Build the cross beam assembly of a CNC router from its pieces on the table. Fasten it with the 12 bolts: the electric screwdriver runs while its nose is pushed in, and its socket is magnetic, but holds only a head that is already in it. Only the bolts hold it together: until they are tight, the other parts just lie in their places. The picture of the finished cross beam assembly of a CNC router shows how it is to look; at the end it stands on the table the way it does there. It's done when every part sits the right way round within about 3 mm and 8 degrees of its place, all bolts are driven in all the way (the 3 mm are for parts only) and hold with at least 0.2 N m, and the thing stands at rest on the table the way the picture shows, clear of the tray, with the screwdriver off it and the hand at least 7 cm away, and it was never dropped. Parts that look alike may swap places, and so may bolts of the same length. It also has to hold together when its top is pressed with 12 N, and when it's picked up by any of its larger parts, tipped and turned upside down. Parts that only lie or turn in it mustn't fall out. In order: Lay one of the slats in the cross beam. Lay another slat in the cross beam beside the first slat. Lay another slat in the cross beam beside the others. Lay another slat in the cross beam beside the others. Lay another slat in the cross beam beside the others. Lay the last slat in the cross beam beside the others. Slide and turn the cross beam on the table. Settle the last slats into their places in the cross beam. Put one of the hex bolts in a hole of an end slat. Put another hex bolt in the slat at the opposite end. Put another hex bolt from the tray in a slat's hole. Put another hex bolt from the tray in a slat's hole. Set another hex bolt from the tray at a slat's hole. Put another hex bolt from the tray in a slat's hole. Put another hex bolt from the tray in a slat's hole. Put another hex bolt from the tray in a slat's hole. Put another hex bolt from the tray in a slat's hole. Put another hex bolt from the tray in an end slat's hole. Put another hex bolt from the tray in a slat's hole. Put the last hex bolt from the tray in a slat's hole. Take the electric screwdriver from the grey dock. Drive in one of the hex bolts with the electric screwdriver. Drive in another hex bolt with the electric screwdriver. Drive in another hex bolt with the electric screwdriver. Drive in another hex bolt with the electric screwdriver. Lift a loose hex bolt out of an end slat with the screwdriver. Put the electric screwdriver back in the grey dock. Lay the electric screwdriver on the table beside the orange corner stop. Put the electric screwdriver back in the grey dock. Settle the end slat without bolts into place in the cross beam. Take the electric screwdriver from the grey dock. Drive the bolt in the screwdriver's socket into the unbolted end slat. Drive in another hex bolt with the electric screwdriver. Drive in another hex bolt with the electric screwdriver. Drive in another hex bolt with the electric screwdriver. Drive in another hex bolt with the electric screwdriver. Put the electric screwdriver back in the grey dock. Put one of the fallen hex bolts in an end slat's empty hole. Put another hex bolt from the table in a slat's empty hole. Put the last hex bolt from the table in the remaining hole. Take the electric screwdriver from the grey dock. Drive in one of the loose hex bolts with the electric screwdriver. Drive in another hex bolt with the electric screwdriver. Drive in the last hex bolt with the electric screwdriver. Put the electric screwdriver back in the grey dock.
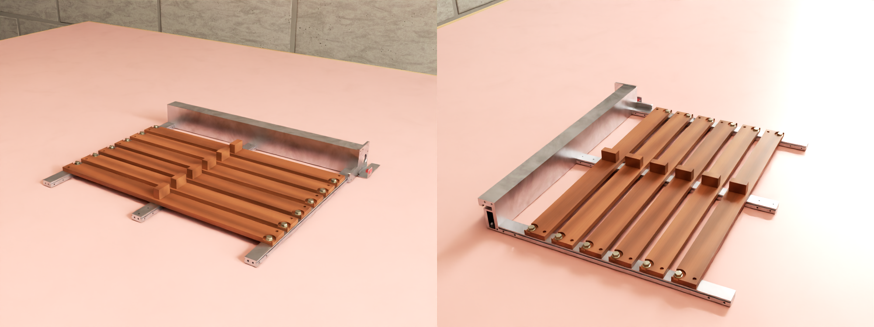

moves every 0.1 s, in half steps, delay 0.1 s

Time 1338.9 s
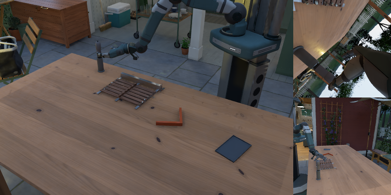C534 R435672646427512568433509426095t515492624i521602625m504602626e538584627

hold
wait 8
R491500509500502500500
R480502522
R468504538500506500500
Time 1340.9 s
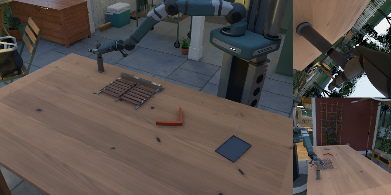C534 R417675668434512575426509433095t515492624i521602625m504602626e536602636

R485504519
R491502509
R497500504
hold
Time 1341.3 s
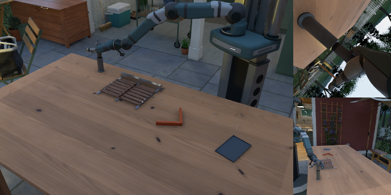C534 R414676673436512576425509435095t515492624i521602625m504602626e536609637

hold
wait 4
Rt503507502i500483502m500494500
Rt510528502i500452490m500468493
Rt515552494i499439461m501443467
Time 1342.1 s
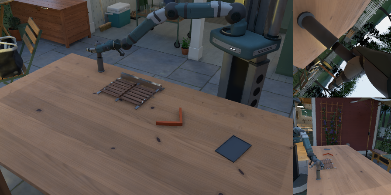C534 R414675673436512576425509435091t516493625i521598626m504600626e536609638

Rt513558483i499462441m501449446
Rt508544478i500490451m501474449
Rt505522484m500494475
R499500498t504510490i500503490m500500490
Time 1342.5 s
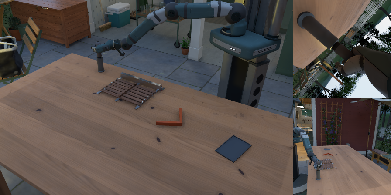C534 R414676673436512576425509435000t532554613i520538575m505540577e536609638

Rt500506494i500504490m500501490
Rt500504496i500505489m500502488
R502498499t500504498i500506488m500502487
R502484499t500503498m500503487
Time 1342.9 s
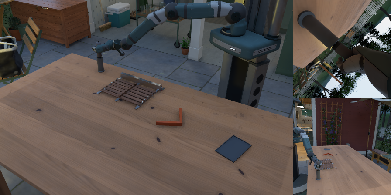C534 R413675674436511576425510435000t534561605i520537573m505537575e536609638

R499464498t500503498i500507487m500504486
R499442498t500503498i500508487m500505486
R503430501i500509487m500506485
R503424501i500509487m500507485
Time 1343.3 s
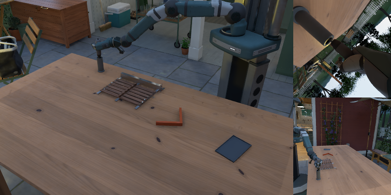C534 R413669673435511576425510435000t535561604i520537571m506536573e537603637

R501424502m500508484
R500430500i499509487
R501438502m499508484
R501452502i499509487
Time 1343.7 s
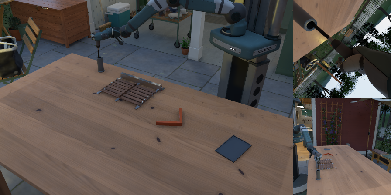C534 R413653673436511576425509435000t535562604i520536570m506535572e538589637

R499464503
R498480501497500499500
hold
R502498499i499509487
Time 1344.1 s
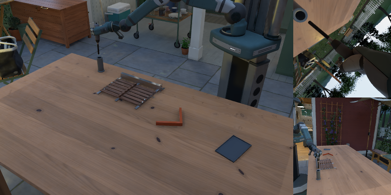C534 R413646673436512576425509435000t535562604i520536570m505535571e540584637

hold
Rm500508484
hold
hold
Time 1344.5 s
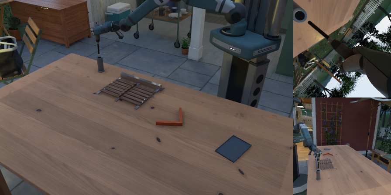C534 R413645673436512576425509435000t535562604i520536570m505535571e540583637

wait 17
Rm499508484
hold
hold
hold
Rm500508484
hold
hold
hold
hold
hold
hold
hold
hold
hold
hold
hold
hold
hold
Rm500509485
R501498497
R505498479499498498500
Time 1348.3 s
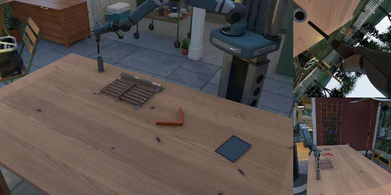C534 R413646673436512576425509435000t535561604i520536570m505535571e540583637

R511498458499494498500
R517498434499492498500
R522500418497490499500
R526500409498488501500
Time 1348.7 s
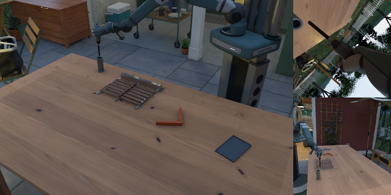C534 R415646664433512573427509432000t535561604i520536570m505535571e540579633

R530500404500488500500
R534498402499486498500
R535496404499486498500
R537496405499486498500
